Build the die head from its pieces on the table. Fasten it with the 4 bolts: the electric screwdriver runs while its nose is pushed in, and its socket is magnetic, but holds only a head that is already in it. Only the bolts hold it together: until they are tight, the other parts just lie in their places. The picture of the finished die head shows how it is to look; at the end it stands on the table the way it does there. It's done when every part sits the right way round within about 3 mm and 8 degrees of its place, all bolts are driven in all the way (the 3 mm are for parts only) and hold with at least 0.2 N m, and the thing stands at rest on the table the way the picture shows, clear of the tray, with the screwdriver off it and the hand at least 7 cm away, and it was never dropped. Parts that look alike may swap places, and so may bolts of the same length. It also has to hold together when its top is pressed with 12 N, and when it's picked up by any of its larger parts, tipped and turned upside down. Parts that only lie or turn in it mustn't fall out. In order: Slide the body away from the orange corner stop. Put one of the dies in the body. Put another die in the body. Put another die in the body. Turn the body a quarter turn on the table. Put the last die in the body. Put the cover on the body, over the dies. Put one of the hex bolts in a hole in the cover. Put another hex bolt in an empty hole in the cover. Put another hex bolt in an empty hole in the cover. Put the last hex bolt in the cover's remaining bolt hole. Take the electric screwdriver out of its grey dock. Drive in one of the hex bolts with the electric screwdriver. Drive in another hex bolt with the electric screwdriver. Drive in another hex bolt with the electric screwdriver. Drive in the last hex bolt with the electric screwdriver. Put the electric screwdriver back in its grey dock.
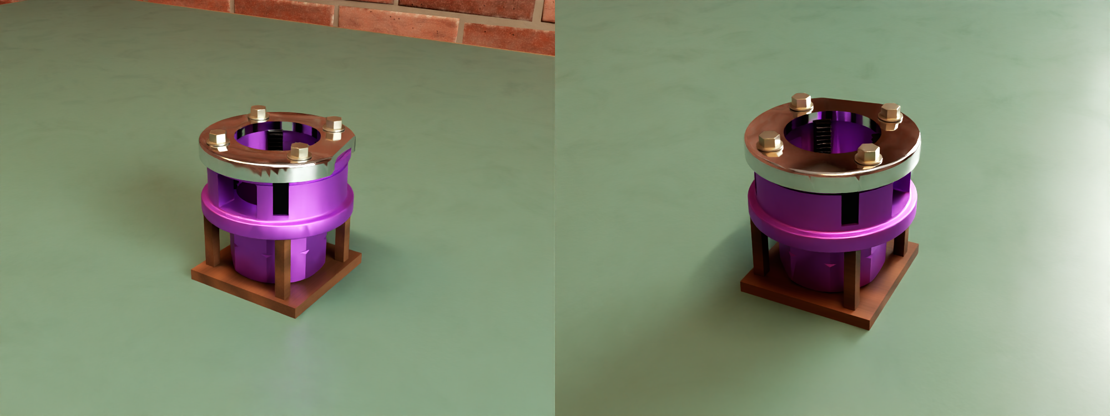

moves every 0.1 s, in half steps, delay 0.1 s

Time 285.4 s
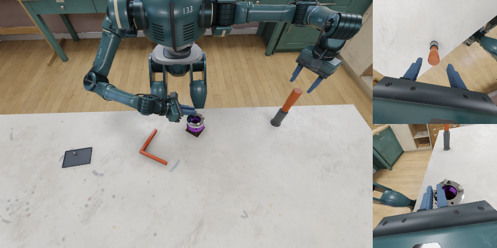C557 R504657368587544522527495404011e395641398 L602621368499600500442500582061e615590437

R498504500507500475500
R496504500506500477500
R496506498504500481500
R496506500505500487500
R498504500503500494500
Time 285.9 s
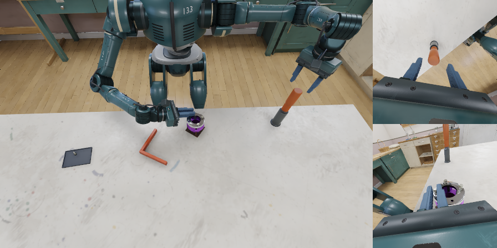C557 R503658368594523524525495403011e396649406 L602621368499600500442500582061e615590437

hold
hold
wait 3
R498502500500498500500
R496504498
R498504498
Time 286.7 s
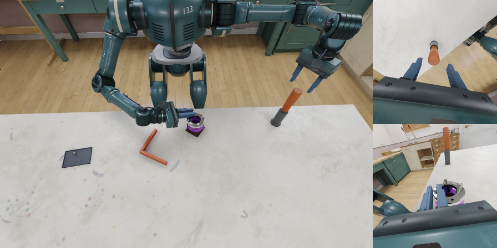C557 R503659368595520524526495403011e396651407 L602621368499600500442500582061e615590437

hold
R500504500
R502504500
R502502502
R500504502
hold
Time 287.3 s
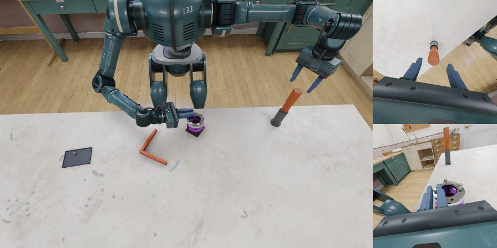C557 R503659368595520525526495404011e397651406 L602621368499600500442500582061e615590437

R498504502
R498504502500500502500
R498504500
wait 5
R498504500500500502514
R498504500500500502511
R498502500
